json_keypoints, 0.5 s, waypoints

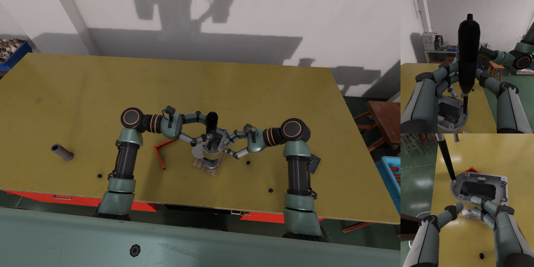R 453 -68 206, 7 77 -64, 100 -9 0, 14, tips 0 -16 145, 12 15 147, -12 15 147. L 431 9 337, -3 -100 -3, -100 3 -1, 23, tips 0 20 145, 12 -20 146, -12 -20 146. Base. Camera 123 7 799, 54 5 -84, 10 -100 0
{"right": {"points": [445.2, -159.4, 282.6, 436.4, -66.2, 205.7, 469.9, -69.1, 205.7], "thumb": [0.0, -15.9, 145.2], "index": [11.5, 14.7, 146.6], "middle": [-11.5, 14.9, 146.5]}, "left": {"points": [435.0, 129.2, 340.8, 409.7, 10.1, 336.5, 452.6, 8.7, 336.9], "thumb": [0.0, 19.8, 144.9], "index": [11.5, -20.3, 146.0], "middle": [-11.5, -20.2, 146.1]}, "base": [0.0, 0.0, 0.000]}

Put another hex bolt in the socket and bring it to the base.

{"right": {"points": [446.2, -158.1, 282.6, 437.3, -64.9, 205.7, 470.8, -67.8, 205.7], "thumb": [0.0, -16.1, 145.0], "index": [11.5, 14.6, 146.6], "middle": [-11.5, 15.3, 146.6]}, "left": {"points": [434.8, 129.2, 341.3, 417.0, 9.8, 337.2, 444.9, 8.9, 337.4], "thumb": [0.0, -2.4, 134.5], "index": [11.5, -1.2, 138.5], "middle": [-11.5, -0.9, 138.6]}, "base": [0.0, 0.2, 0.000]}
